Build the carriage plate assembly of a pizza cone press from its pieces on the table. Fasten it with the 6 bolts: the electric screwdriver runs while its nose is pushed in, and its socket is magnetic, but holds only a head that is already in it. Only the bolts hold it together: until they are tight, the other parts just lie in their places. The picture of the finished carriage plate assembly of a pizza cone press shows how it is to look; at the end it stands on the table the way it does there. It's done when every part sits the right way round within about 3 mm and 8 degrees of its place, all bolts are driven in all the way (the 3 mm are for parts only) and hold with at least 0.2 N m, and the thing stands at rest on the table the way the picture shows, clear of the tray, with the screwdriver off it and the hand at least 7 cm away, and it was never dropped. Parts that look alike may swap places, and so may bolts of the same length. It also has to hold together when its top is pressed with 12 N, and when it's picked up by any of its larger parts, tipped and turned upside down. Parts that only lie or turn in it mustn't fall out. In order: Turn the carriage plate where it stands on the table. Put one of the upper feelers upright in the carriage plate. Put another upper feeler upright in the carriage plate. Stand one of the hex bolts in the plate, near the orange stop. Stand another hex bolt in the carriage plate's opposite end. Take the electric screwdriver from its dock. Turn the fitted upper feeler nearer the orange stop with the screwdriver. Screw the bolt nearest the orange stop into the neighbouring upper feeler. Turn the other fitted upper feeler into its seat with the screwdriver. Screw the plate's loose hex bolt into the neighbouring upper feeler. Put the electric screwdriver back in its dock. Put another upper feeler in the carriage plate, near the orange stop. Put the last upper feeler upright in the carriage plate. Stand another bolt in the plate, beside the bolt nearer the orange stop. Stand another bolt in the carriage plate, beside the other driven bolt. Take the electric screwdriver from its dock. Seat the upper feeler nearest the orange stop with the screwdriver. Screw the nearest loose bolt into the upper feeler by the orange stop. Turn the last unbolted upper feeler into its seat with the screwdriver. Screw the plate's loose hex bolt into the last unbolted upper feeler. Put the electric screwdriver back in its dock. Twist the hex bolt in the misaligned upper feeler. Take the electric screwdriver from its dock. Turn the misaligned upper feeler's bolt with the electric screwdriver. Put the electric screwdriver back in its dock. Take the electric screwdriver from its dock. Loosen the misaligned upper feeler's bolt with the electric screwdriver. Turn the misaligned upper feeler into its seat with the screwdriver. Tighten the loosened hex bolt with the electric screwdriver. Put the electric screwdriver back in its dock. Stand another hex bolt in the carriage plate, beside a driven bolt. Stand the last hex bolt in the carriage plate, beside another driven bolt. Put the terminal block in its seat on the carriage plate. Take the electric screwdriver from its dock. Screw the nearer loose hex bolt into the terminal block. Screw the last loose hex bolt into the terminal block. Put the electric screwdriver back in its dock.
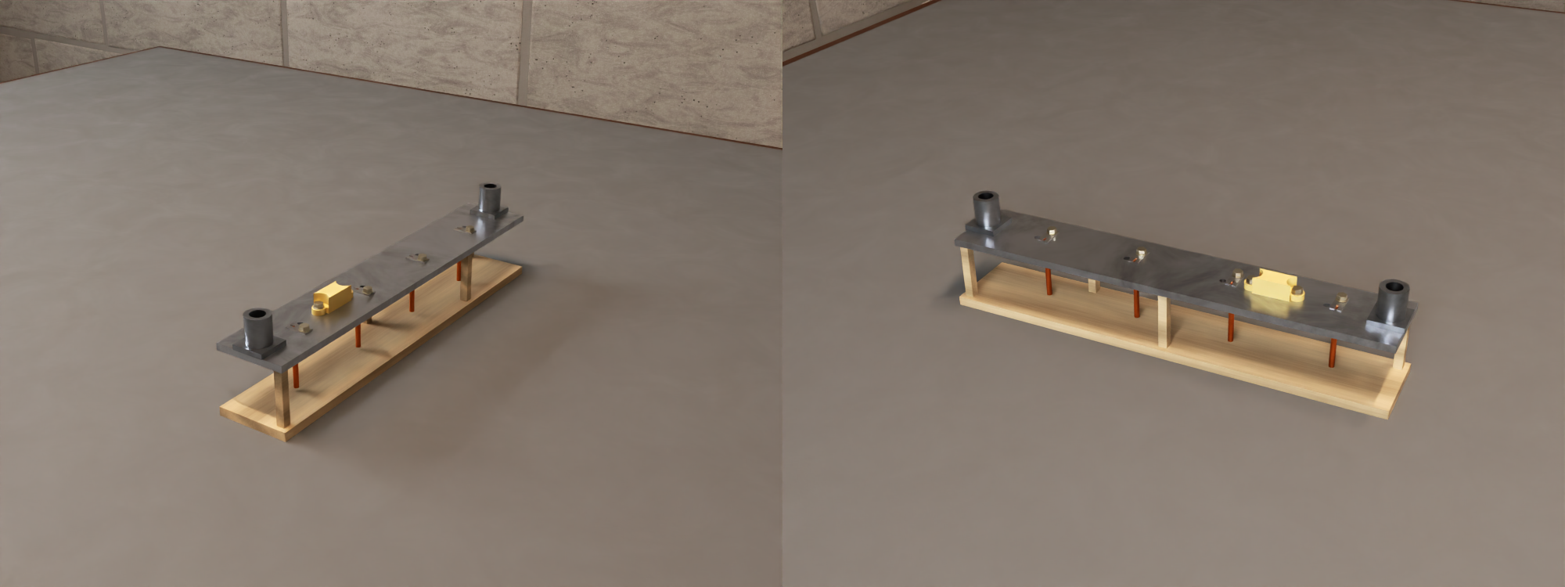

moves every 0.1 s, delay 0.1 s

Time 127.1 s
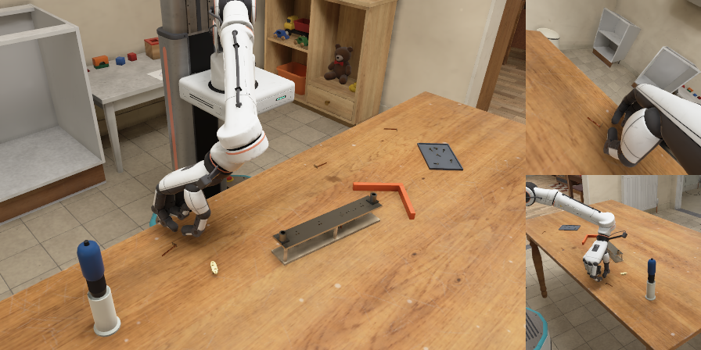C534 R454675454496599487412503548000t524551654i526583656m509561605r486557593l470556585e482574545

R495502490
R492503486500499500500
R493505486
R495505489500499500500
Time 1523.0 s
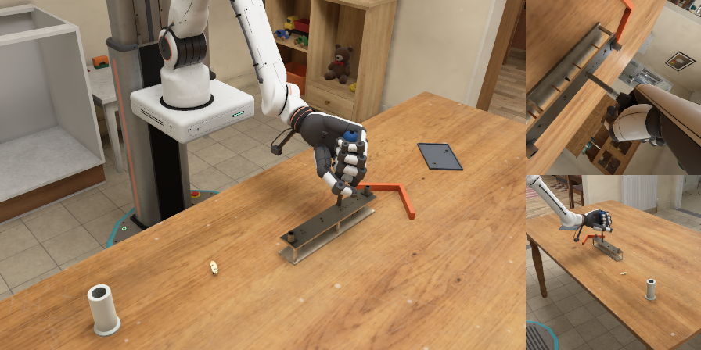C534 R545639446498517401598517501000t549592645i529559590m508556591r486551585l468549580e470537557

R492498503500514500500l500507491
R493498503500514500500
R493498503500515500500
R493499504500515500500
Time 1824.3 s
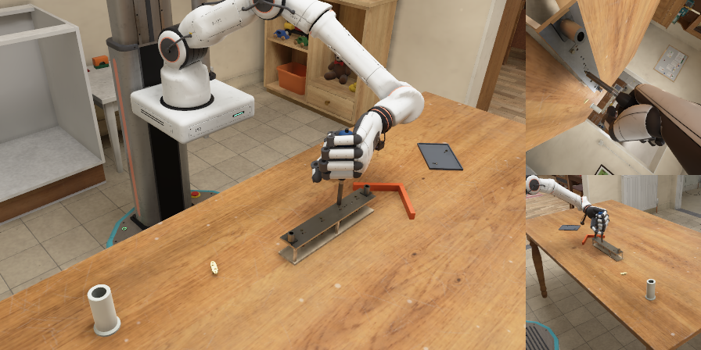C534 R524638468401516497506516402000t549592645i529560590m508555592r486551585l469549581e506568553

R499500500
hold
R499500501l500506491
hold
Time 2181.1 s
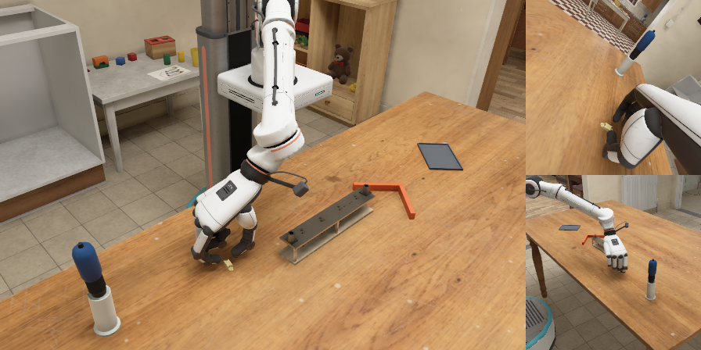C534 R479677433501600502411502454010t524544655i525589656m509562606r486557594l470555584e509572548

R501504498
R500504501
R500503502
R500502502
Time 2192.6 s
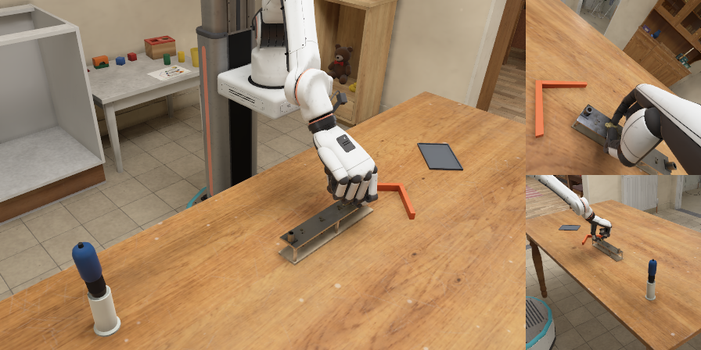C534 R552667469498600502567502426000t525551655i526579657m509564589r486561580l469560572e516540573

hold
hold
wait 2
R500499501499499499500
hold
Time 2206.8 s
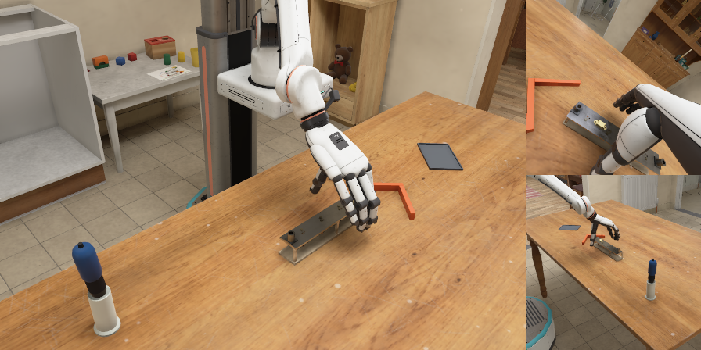C534 R548663465499600501567501426136t522484675i529647677m505649678r482650673l461646646e514541572

R500479500
R500475500
R500478501
R500485502
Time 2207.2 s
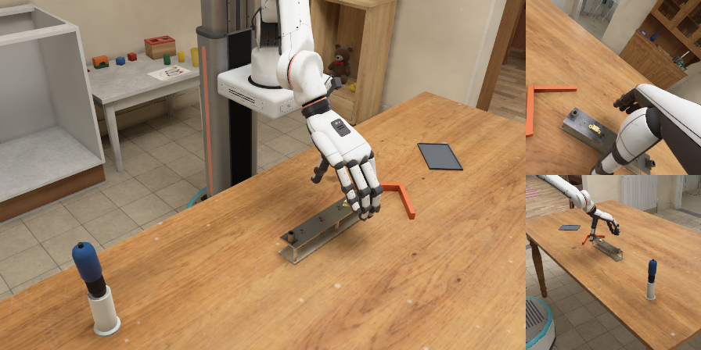C534 R548654465499600501567501426136t522484675i529647677m505649678r482650673l461645647e513538576

R500492502
hold
hold
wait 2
B498496500
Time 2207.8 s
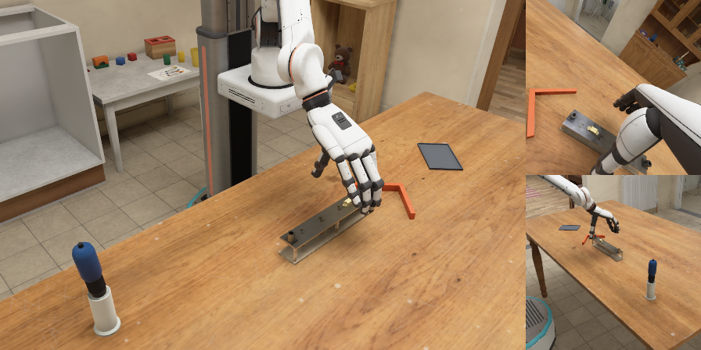C534 R548651465499600501567501426136t522484675i529647677m505649678r482650673l461645647e513537577

B494487500
B488475500
B483465501
B479457501
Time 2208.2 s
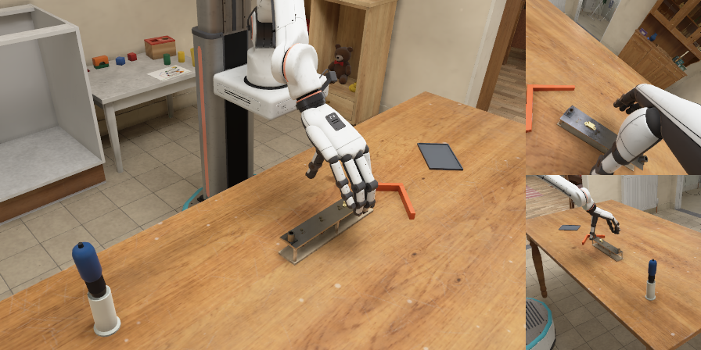C534 R542651464499600501567501426136t522484675i529647677m505649678r482650673l461645647e508537576

R499499500 B477450500
R499499500 B474446500
B473443501
B473443501
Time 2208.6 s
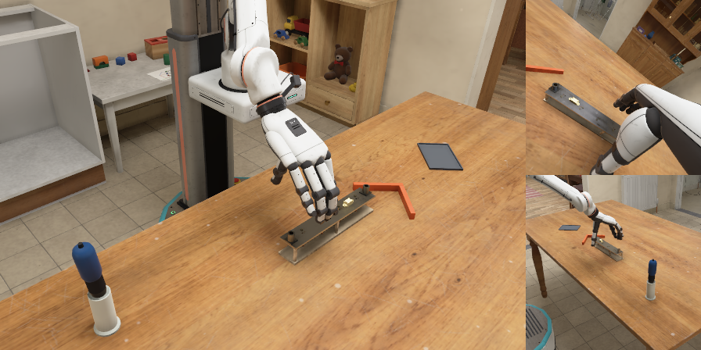C534 R523651457499600501568501426136t522484675i529647677m505649678r482650673l461645647e485537568

B474445501
B476450501
B479456500
B483463500
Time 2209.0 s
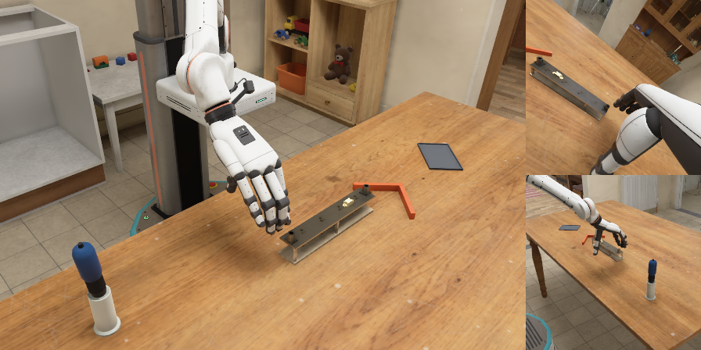C534 R495651448500600501568501427136t522484675i529647677m505649678r482650673l461645647e460537560

B487473500
B492485500
hold
hold
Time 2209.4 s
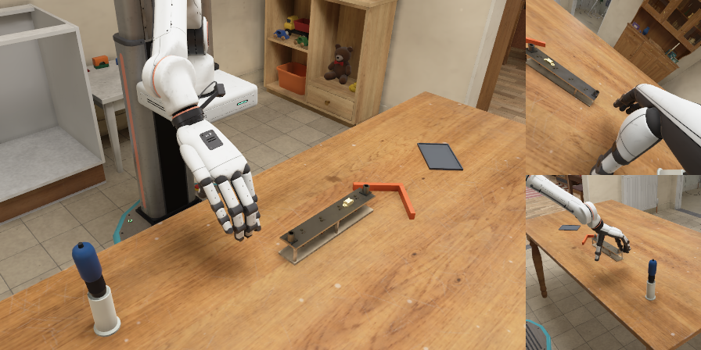C534 R482651444500600501568501426136t522484675i529647677m505649678r482650673l461645647e447537555

hold
hold
hold
hold
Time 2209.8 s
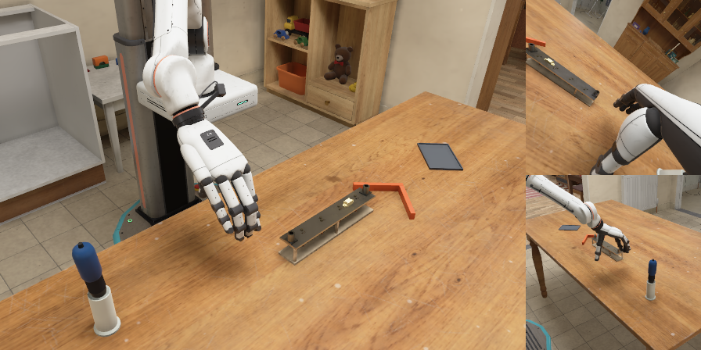C534 R482651444499600501568501427136t522484675i529647677m505649678r482650673l461645647e447537555

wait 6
R500496501
R499492501
R496487499498500502500
R492484496495500504500
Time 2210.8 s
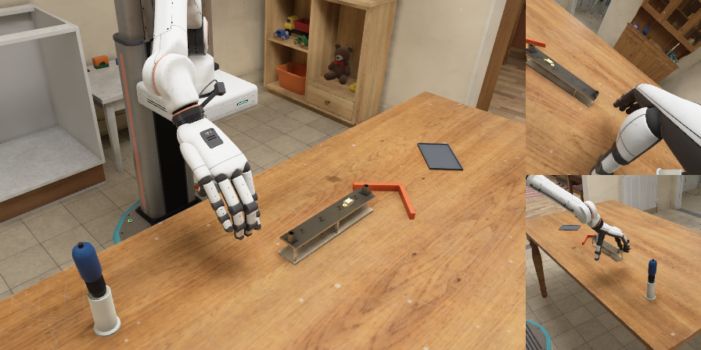C534 R482650444499600501568501426136t522484675i529647677m505649678r482650673l461645647e447536556

R489487493492499507500
R486496491489499511500
R484500489487499513500
R484500488487498513500
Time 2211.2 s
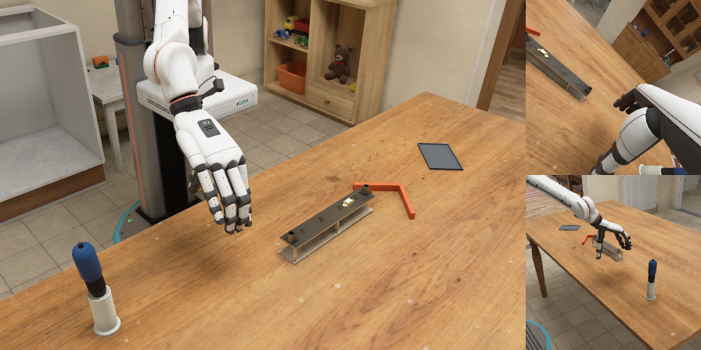C534 R478646440491599492568500427136t522484675i529647677m505649678r482650673l461645647e448534560

R483501488487498514500
R482502488487499514500
R481502487487499514500
R480502485487499514500
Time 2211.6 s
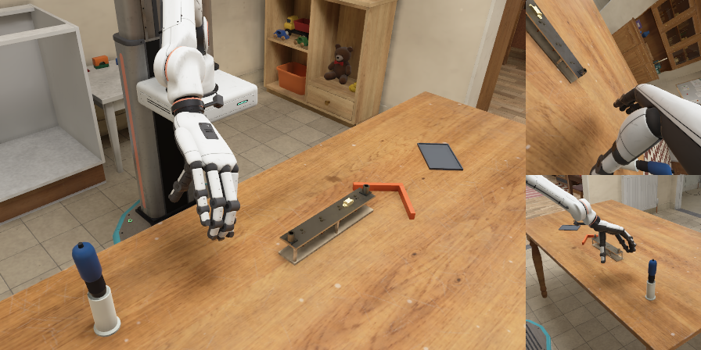C534 R468646433470591471570500428136t522484675i529647677m505649678r482650673l461645647e449533562

R481503485488500514500
R481504485488500514500
R482504485487499515500
R482503486487499515500
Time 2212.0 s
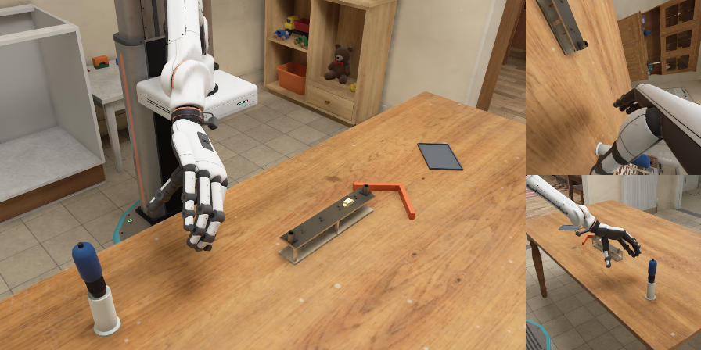C534 R460647426455578457570501428136t522484675i529647677m505649678r482650673l461645647e450535559

R481503487488499515500
R481503488489498516500
R481504488489498516500
R481504488489499516500
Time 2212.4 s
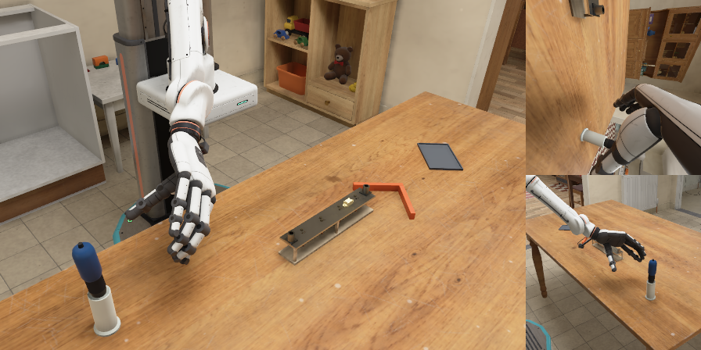C534 R450647418439555443571505429136t522484675i529647677m505649678r482650673l461645647e451538554

R482505488490499516500
R482505487490499516500
R482504486490499515500
R482503485491499514500
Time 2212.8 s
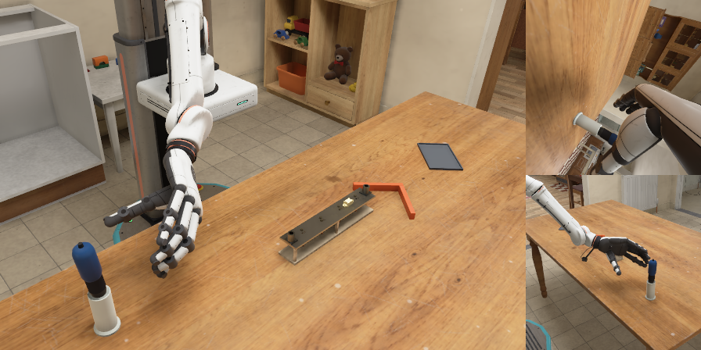C534 R442648412430530435570510429136t522484675i530647677m505649678r482650673l461645647e451545546

R483502485494500509500
R484500485498500504500
R489498489
R494498494
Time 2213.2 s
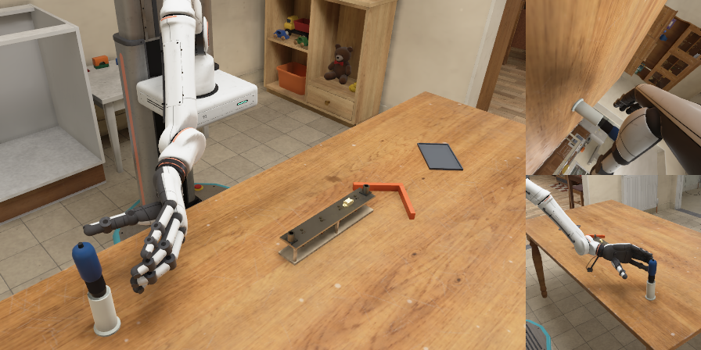C534 R435649404427515433569514429136t522484675i529647677m505649678r482650673l461645647e449552540

R498499498
hold
hold
hold
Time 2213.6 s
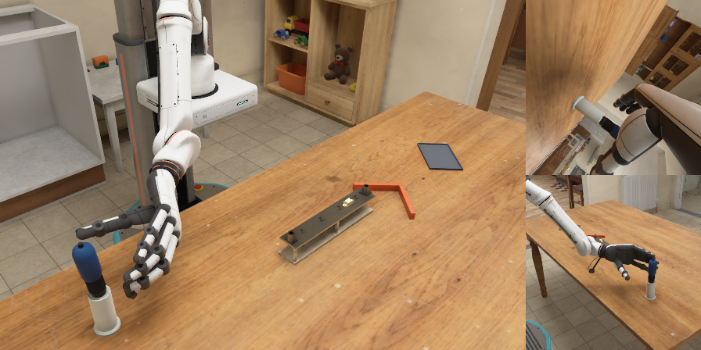C534 R433649402427515433569514429136t522484675i529647677m505649678r482650673l461645647e449553539

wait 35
R497499499
R494499495500500499500
R488500487
R484500481501500498500
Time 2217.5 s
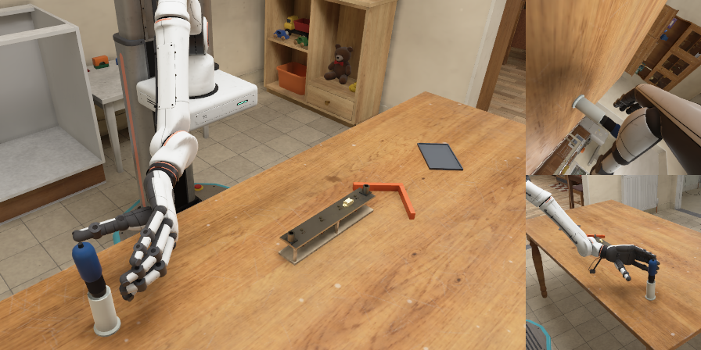C534 R431649400428516433569514429136t522484675i529647677m505649678r482650673l461645647e448553538

R481501477502500497500
R481500477
R482500479501499498500
R485500483
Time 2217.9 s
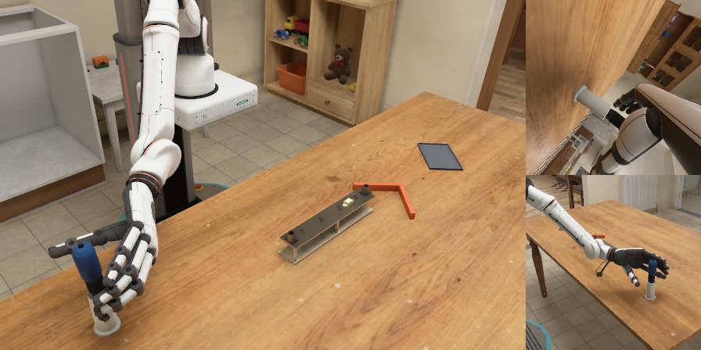C534 R423650390428519434569514429136t522484675i529647677m505649678r482650673l461645647e444559534

R488500487500499499500
R490501489500499499500
R491499489
R490499490
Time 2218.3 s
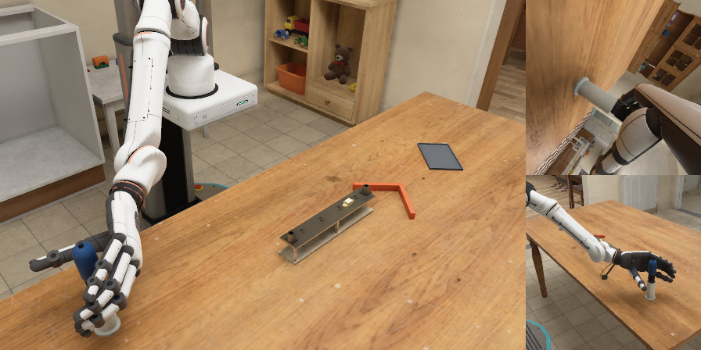C534 R418651383428520433569513429136t522484675i529647677m505649678r482650673l461645647e441564531

R491500490
R491500491
R494500494
R496498496
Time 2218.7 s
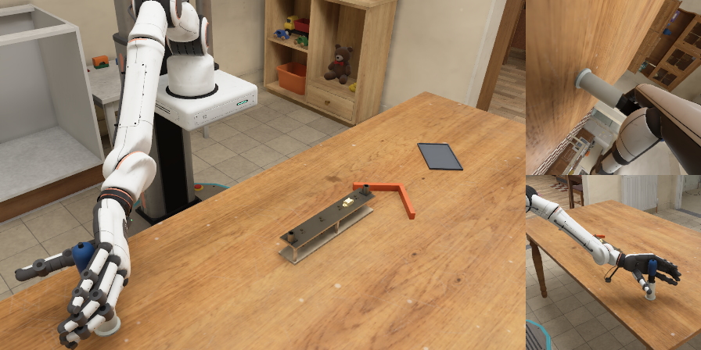C534 R414652378428521433570513429136t522484675i529647677m505649678r482650673l461645647e439568529

hold
hold
R500498501
hold
hold
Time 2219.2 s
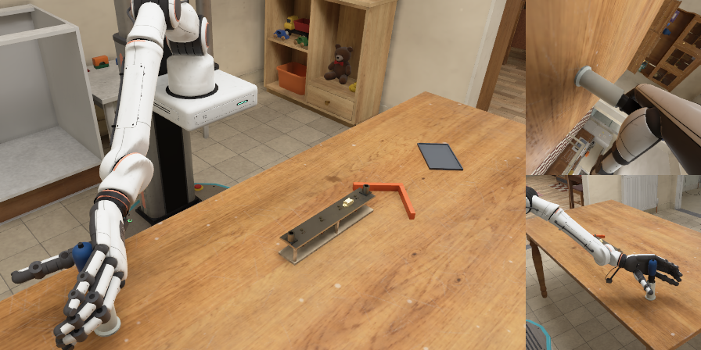C534 R413651377429521433570513430136t522484675i529647677m505649678r482650673l461645647e438569528

Rt501505502i501489503m500497500
Rt510527505i501447498m501465497r500483502l500498501
Rt519564500i499412462m502421468r501436490l503464509
Rt523590478i499427418m502416429r503407450l507420491
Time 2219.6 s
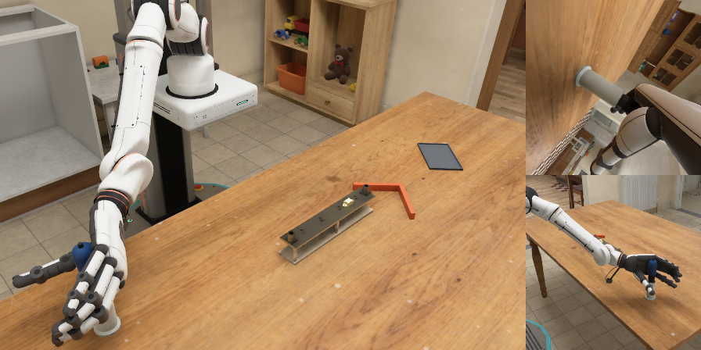C534 R413651377429521433570513430096t528500679i530608681m507626677r482638674l461642648e438569528

Rt516574467i499470420m499449427r504427417l509412447
Rt506543470i500504454m500487449r503470428l507451424
Rt502516487i500504489m501500480l500491444
Rt501507493i500501495m500501491l499502481
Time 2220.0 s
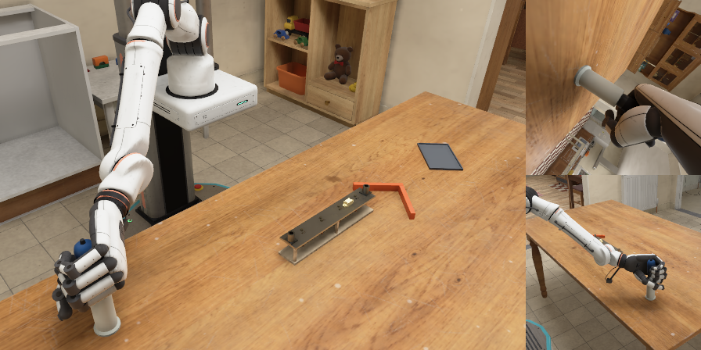C534 R413651377429520433570513429000t548585652i529557596m507556601r486551596l470549601e438569528

Ri500501495m500503492r500501492l499502491
Rt500503498i500502494m500503492r499502491l500503489
R501497502t500503498m500504491r499502490l500504488
R502494503i500503494m500504490r499504490l500505487
